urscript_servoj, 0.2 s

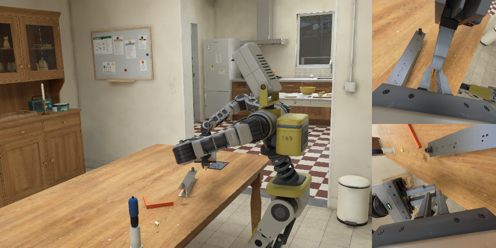R joints 99 31 -118 100 -39 45 13, 379 3 921, -29 63 -73, 31 -66 -69, 14. L joints 73 49 -95 129 -127 43 25, 369 24 903, 29 -62 -73, -91 -42 0, 15. Torso joints 403. Base. Camera -454 1612 1481, 50 -85 -19, -87 -50 -4
servoj([1.7260, 0.5424, -2.0530, 1.7392, -0.6730, 0.7863, 0.2222]) # right
rq_move(222) # right
servoj([1.2735, 0.8576, -1.6548, 2.2587, -2.2155, 0.7459, 0.4345]) # left
rq_move(219) # left
set_torso([0.403])
set_base([0.000, 0.000, 0.0000])

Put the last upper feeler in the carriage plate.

rq_move(254) # right
rq_move(215) # left
set_base([0.000, 0.000, -0.0004])
